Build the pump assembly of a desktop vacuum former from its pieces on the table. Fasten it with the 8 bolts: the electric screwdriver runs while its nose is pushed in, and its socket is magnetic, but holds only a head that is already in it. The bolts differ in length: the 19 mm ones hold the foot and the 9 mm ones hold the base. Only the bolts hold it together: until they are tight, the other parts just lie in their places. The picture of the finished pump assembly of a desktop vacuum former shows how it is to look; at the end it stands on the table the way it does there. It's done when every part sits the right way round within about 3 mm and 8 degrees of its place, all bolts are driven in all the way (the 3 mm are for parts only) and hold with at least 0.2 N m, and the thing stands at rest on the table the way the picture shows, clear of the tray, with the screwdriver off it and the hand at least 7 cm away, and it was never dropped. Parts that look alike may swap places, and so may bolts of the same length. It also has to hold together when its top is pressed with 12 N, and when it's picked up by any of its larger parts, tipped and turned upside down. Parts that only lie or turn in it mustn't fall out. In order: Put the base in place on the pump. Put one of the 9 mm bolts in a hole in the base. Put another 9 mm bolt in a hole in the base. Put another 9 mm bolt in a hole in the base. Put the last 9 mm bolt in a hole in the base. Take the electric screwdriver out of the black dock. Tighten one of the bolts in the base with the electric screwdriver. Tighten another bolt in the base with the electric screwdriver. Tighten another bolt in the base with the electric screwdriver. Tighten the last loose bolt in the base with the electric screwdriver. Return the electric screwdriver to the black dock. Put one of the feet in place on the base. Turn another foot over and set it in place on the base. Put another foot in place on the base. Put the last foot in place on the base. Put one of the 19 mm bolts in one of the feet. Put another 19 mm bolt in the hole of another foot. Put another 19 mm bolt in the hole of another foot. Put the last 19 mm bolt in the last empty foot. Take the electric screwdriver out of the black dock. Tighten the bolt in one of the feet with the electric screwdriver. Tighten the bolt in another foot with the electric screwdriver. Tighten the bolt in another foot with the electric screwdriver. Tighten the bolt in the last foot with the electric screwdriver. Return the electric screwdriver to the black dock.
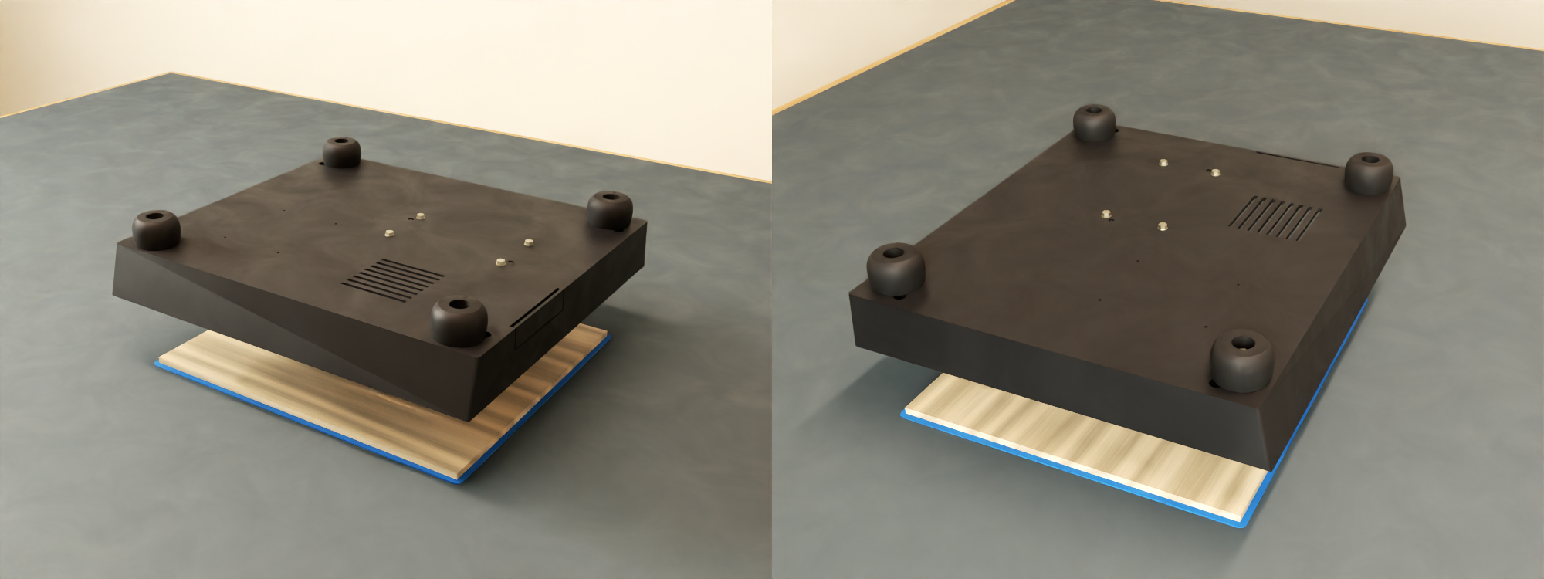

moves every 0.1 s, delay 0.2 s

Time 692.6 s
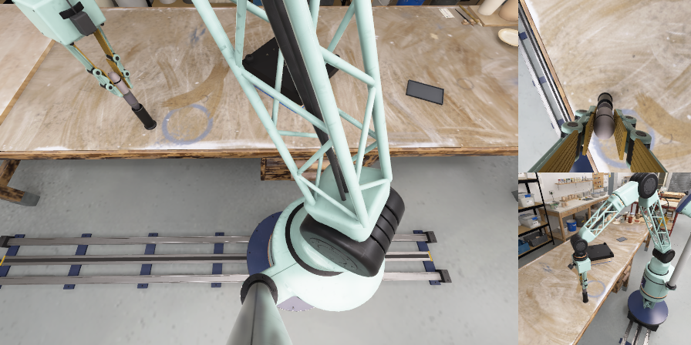C565 R392614377500600499550501587030e469460321 E474565

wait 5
R500501499
R501503499
R501505500
R500504500
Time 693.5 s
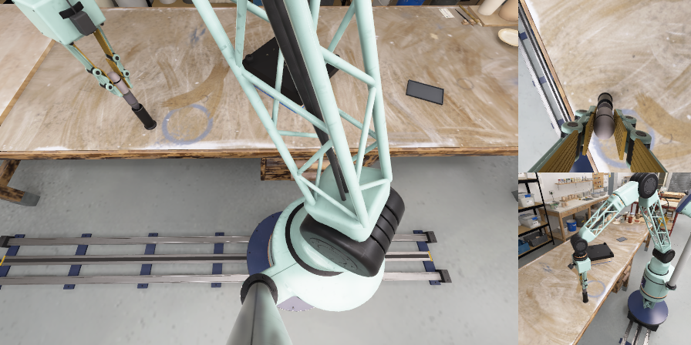C565 R392614377499600499550501587030e469460321 E474565

R500502500
hold
hold
hold
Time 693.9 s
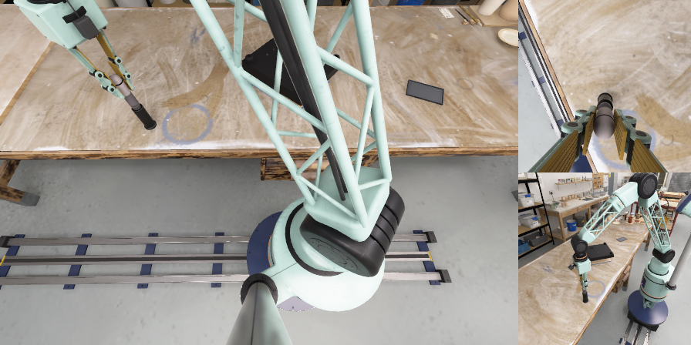C565 R392616377499600500550501587030e469461321 E474565

R500500500500500499534
hold
hold
hold
